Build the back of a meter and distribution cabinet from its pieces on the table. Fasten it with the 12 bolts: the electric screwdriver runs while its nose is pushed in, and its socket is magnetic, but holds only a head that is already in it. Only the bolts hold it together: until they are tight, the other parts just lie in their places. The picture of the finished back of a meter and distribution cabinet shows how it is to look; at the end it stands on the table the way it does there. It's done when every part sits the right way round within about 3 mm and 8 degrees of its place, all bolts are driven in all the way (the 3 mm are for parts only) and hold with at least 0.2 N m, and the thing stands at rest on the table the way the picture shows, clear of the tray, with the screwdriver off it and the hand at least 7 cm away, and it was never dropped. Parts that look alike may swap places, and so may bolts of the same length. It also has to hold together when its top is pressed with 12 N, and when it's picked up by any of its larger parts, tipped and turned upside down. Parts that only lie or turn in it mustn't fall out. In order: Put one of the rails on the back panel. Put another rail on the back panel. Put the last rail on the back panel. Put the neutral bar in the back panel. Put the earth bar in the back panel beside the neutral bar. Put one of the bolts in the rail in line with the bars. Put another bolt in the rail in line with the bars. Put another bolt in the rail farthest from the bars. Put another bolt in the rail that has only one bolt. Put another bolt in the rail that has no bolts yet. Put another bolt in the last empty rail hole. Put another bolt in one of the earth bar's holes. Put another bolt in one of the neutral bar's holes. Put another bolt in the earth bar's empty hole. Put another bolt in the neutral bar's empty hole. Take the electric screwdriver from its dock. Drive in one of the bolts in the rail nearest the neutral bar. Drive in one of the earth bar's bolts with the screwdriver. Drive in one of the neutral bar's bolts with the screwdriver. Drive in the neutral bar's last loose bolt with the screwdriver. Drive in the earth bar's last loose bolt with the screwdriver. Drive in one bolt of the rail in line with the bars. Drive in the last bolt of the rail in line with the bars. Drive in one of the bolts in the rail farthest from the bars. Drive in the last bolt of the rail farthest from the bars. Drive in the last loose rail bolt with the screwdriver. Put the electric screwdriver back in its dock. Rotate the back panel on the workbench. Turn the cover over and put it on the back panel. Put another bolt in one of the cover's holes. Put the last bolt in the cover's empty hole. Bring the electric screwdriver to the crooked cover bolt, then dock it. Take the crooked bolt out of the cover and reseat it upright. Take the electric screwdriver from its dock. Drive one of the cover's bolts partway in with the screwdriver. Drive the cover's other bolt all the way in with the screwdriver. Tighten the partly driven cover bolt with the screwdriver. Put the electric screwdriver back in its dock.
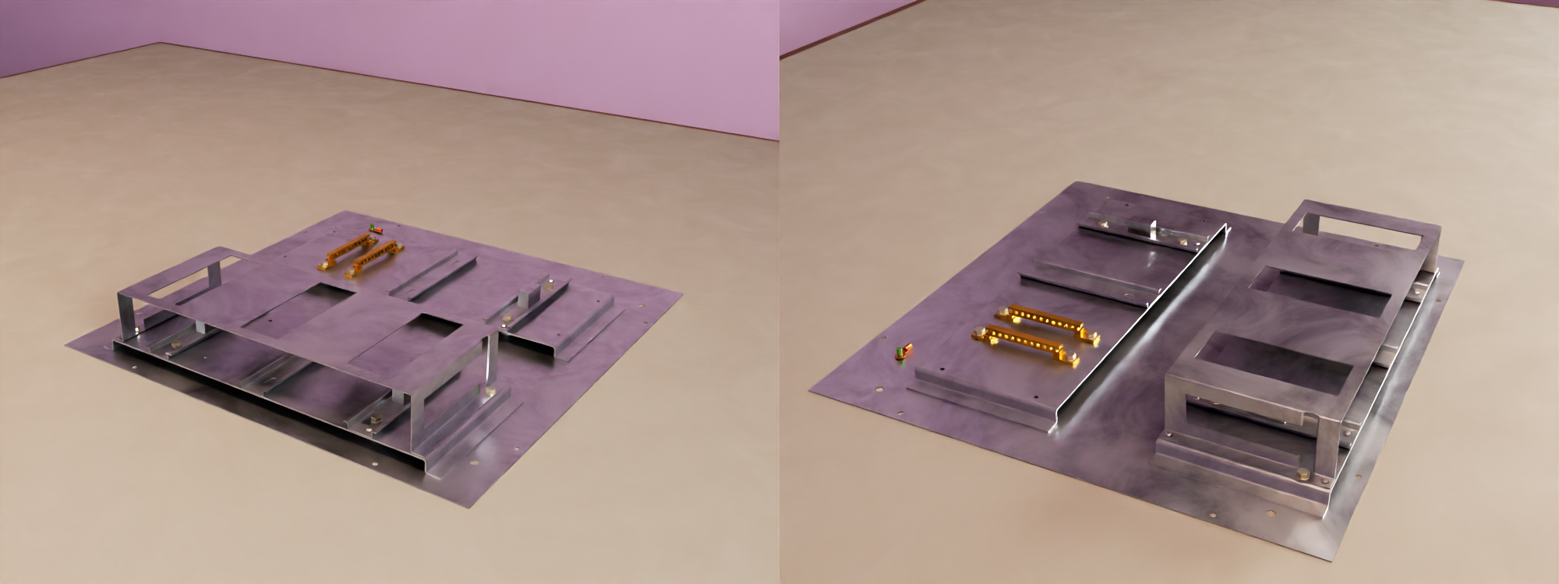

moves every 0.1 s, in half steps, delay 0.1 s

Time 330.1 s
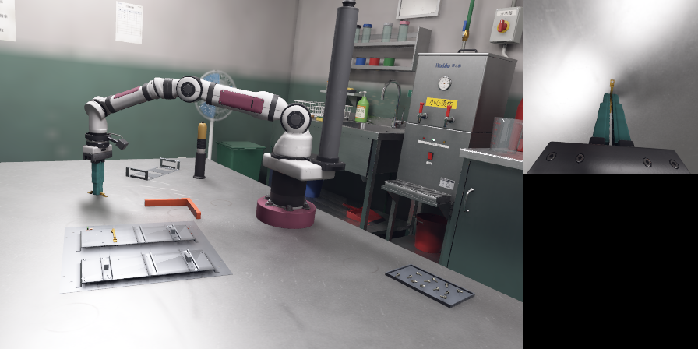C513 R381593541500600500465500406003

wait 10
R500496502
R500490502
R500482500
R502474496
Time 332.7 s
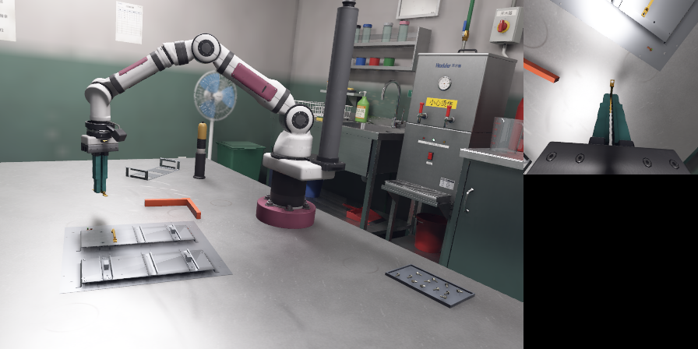C513 R398579503500600501433500426003

R539500405498526500500
R539506407498528500500
R539512407496528500500
R541516405496526500500
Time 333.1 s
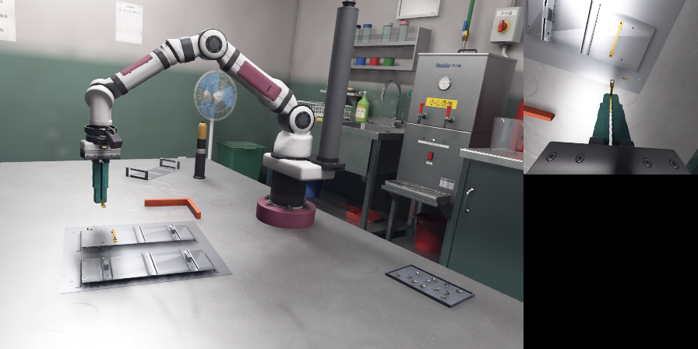C513 R407580480500600501418500443003

R536522414498522500500
R529526432498518500500
R519526455498514500500
R510522475498508500500
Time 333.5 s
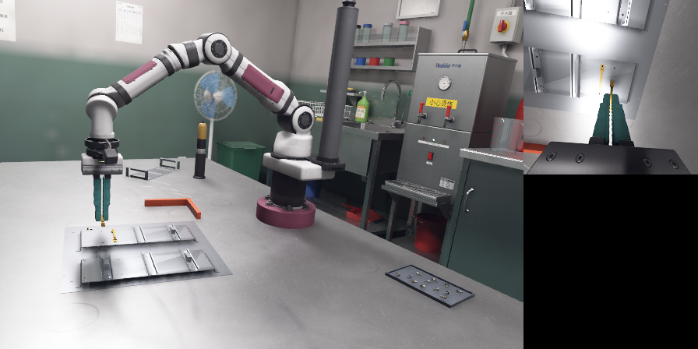C513 R415584463500600501409500458003

R503516488
R500508496
R500504500
R500502500
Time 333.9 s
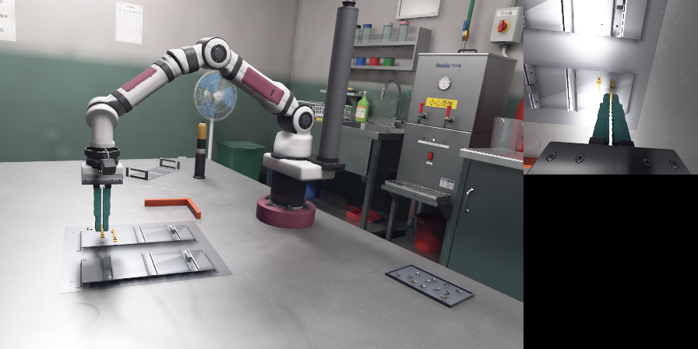C513 R417588459500600500408500461003

hold
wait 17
R500502500
R500504500
R500508502
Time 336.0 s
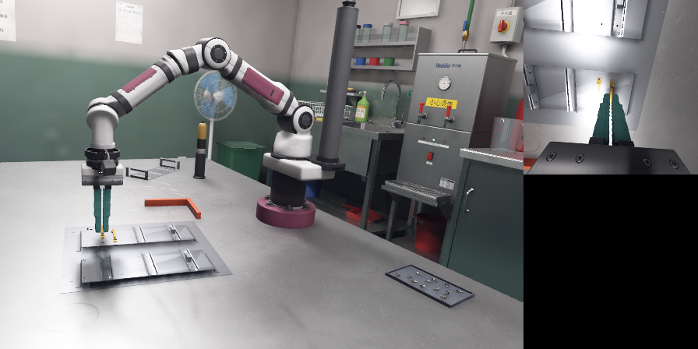C513 R417588459500600500408500461003

R500508502500502500500
R500508500
R500508500
R500506500
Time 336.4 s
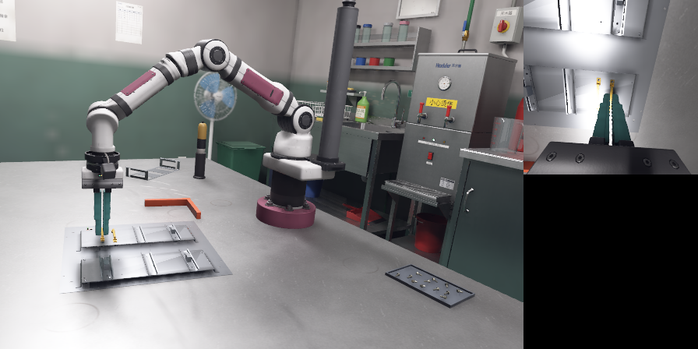C513 R417590459500600500408500462003

R500504500
R500504500
hold
hold
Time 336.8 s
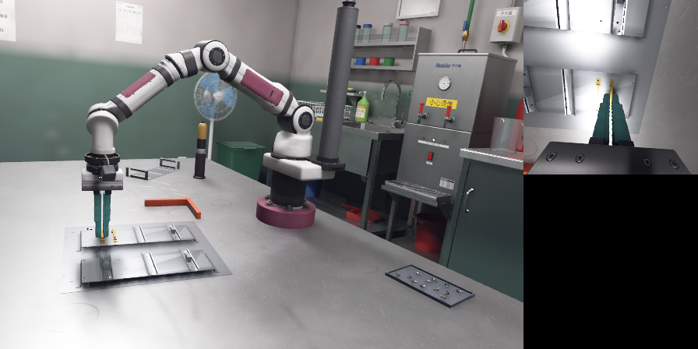C513 R417591459500600500408500462003

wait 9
R502502500500498500500
hold
R500502500500500500500
hold
hold
hold
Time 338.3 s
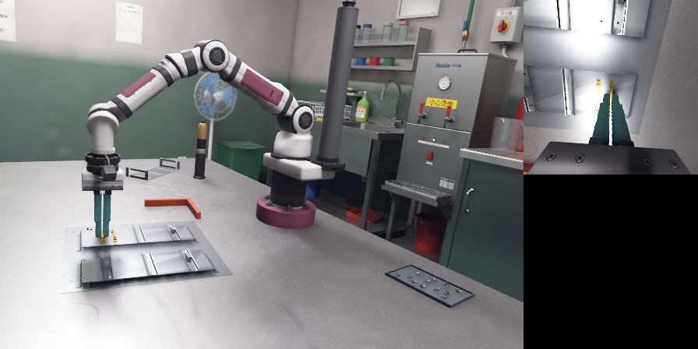C513 R417591459500600499408499461003

R500502500500500500515
R500502500500500500511
hold
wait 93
R500496500
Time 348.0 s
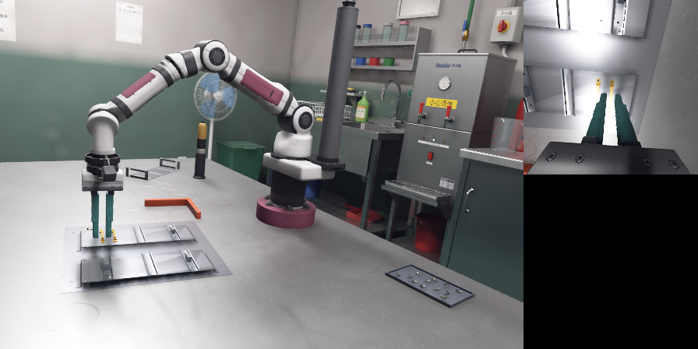C513 R417591459500600499408499461014

R500492500
R502484500
R502472498
R514466499498498498500
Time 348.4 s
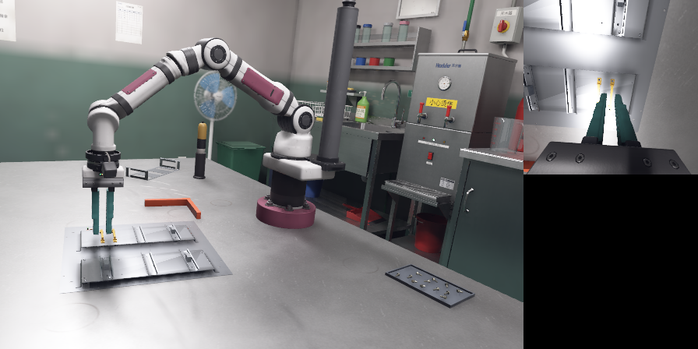C513 R417588459499600499408499461014

R530466500496496494500
R552472500493494489500
R574480497489490487500
R589486495487488483500
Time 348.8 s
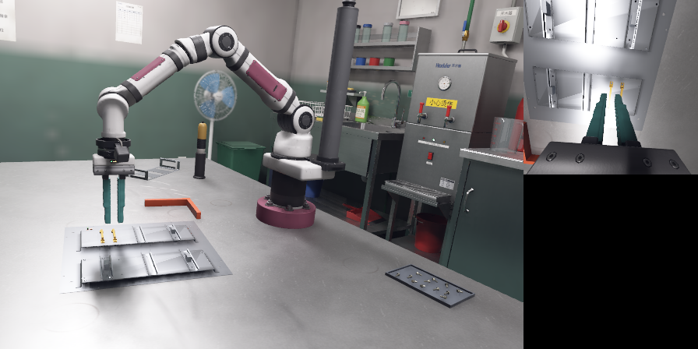C513 R426582459504600495409502458014

R595490493487486481500
R603492492486484479500
R609492492486484479503
R609496494486484479500
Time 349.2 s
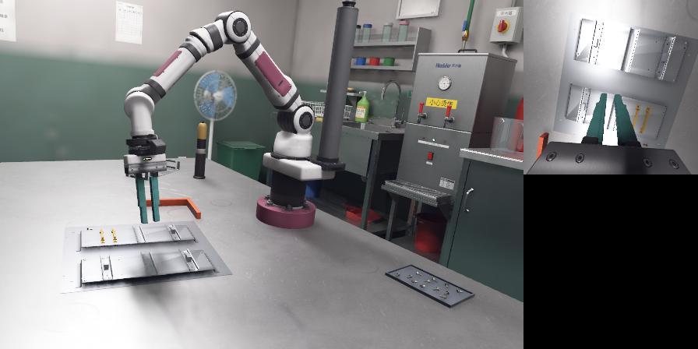C513 R446580457518597486415508448014

R610500498486484479500
R610500498486484479497
R607498496486486477500
R605498494486486477500
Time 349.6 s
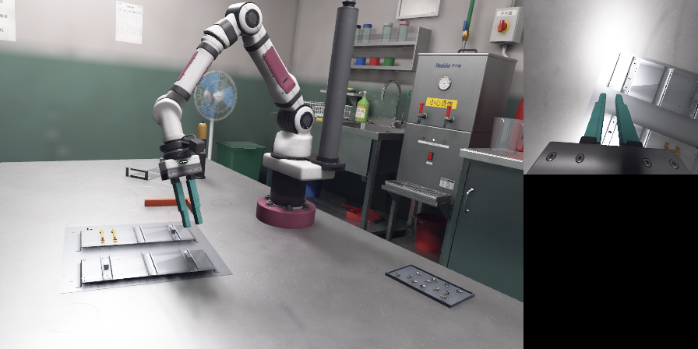C513 R470580456533592478423513438017

R607500496486484479500
R609500496486484479500
R609500494484484479500
R607502494484484479500
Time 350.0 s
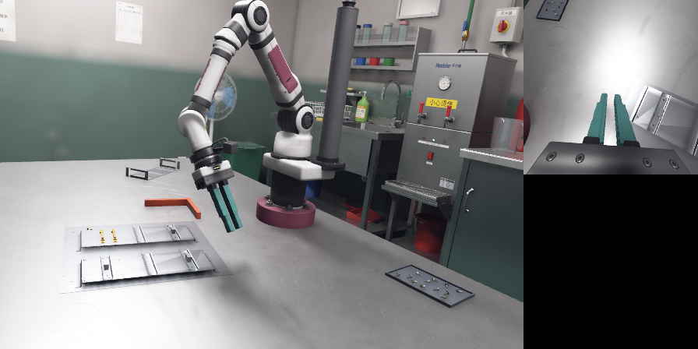C513 R493580455548584473432516428012

R607504496486484479500
R607504496486484479503
R605502494484486479500
R605500494484486479495
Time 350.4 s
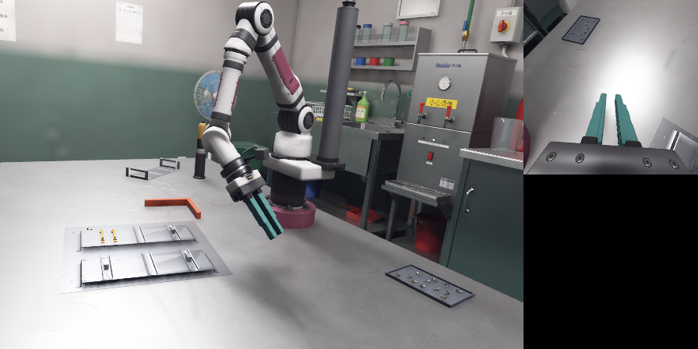C513 R513581454561574471442516420015

R605502496486484479500
R604506498486484479500
R604508500484486479500
R604508502484486479500
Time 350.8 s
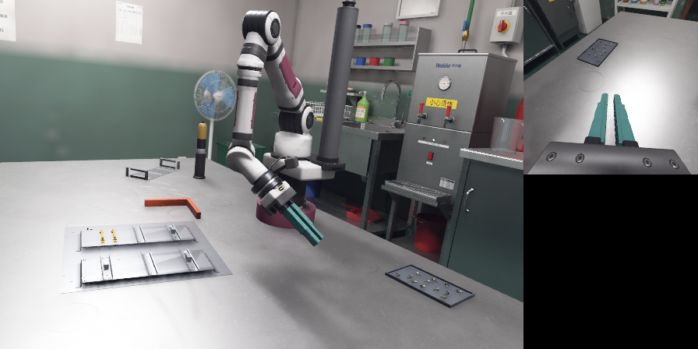C513 R539582452575560471455514412010

R604508500484484479500
R604508502484484479500
R604510504486486479500
R600514503485486481500
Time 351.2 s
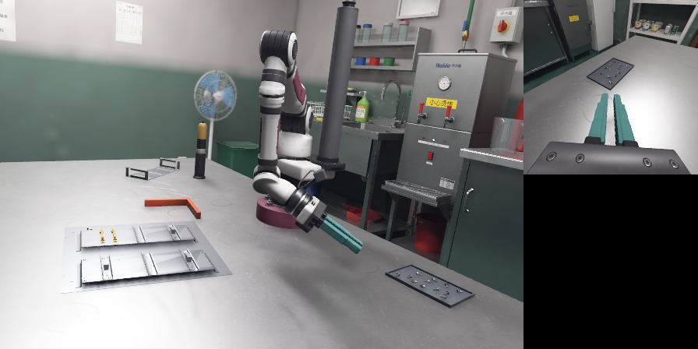C513 R562584452586545474467509406010

R594518501485488481500
R580520500487490485500
R566520501491492489500
R546516497493496491500
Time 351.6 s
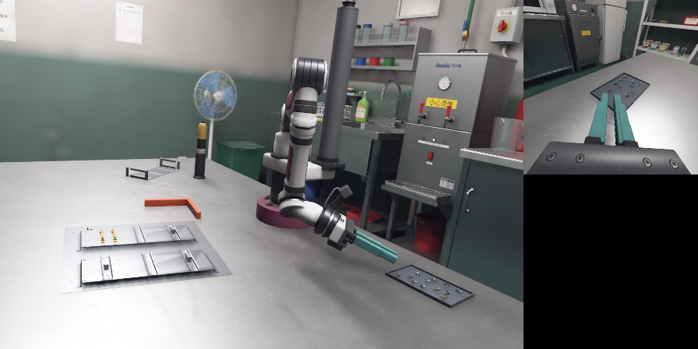C513 R581588452592532479476503403010

R528510498496498496500
R514506497
R508504497
hold
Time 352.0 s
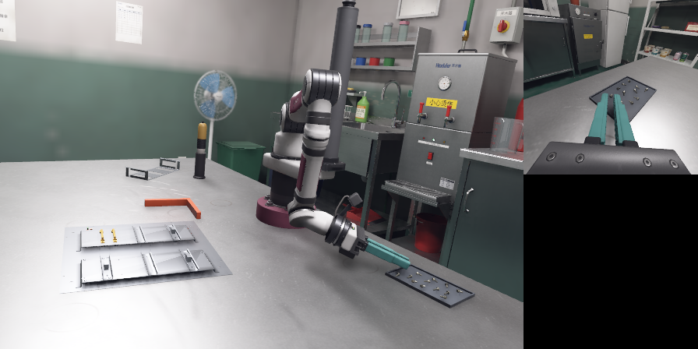C513 R586590451593530479478502402010

hold
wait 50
R498498500
R494498500
R490498501
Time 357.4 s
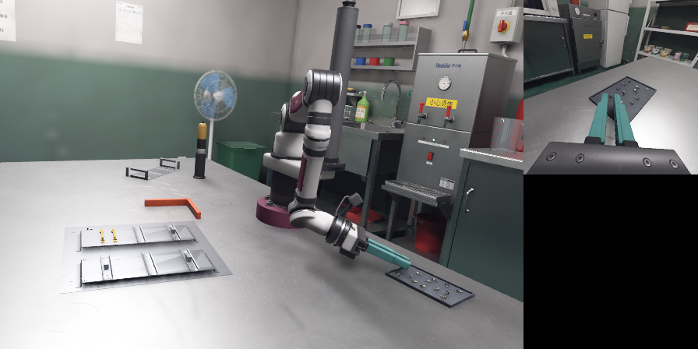C513 R587590451593529479478502403010

R488496503500498498500
R490490503506494498500
R494484504512488499500
R502478504522482500500
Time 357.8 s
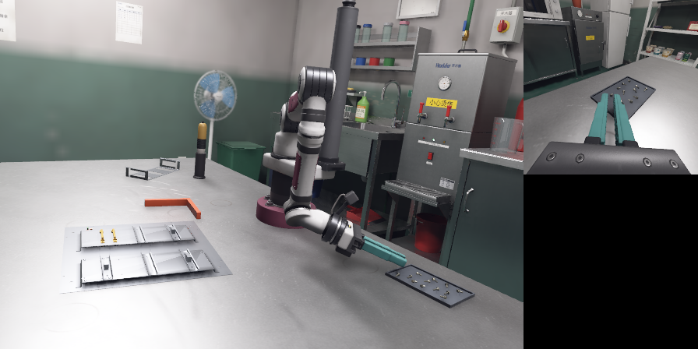C513 R584588452594529483481505402010

R506478504532474502500
R508482507537468509500
R509484509539466513500
R509484509539466519500
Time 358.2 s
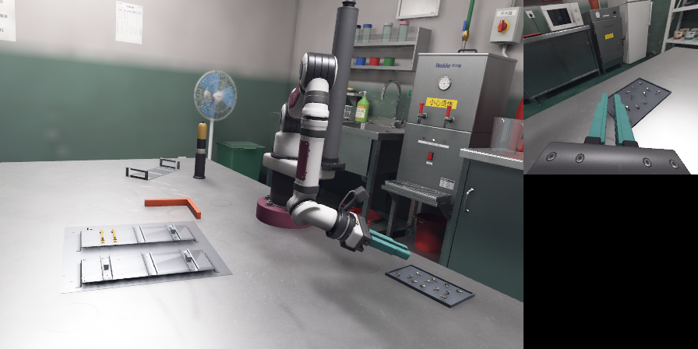C513 R586584454594534511500529404010

R507486509538466527500
R507490509535468537500
R508494507531472544500
R506494504524476550500
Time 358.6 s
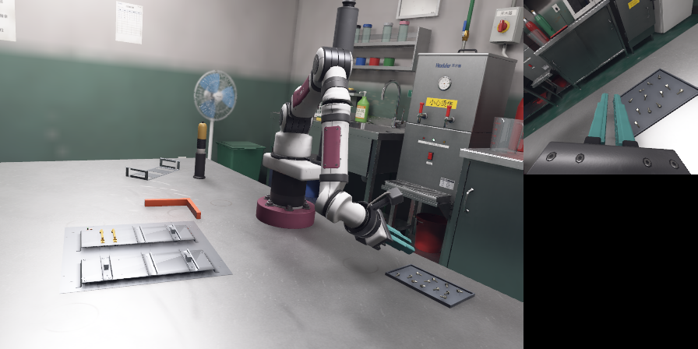C513 R587581456577546544513556418010

R504494500516480557500
R504496498505484563500
R504502496495490564500
R505504492483500563500
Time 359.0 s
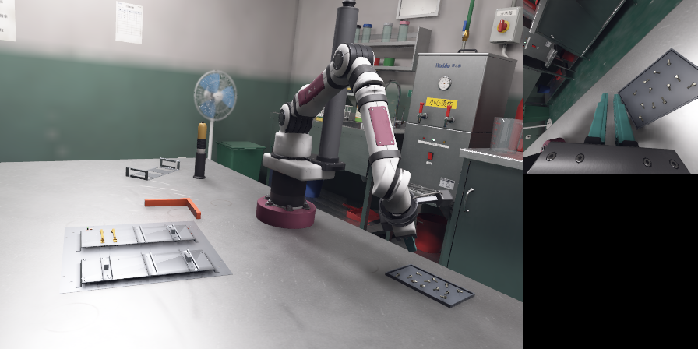C513 R587579456544569558497566425010

R505506490473506560500
R507506486466512552500
R509508485459516541500
R509510487456520531500
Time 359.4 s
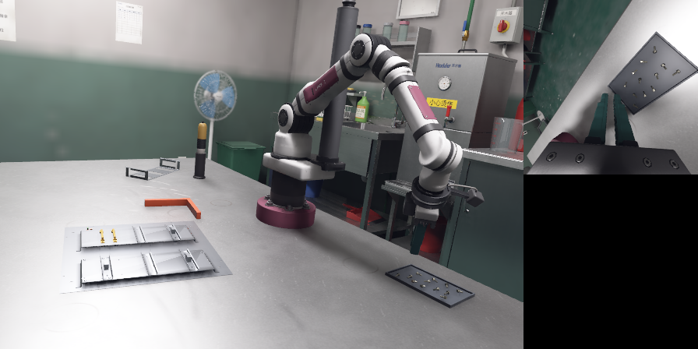C513 R588580454512591540469541414010

R511512487454522523500
R511514487459520513500
R511516491466516505500
R508516495478510502500
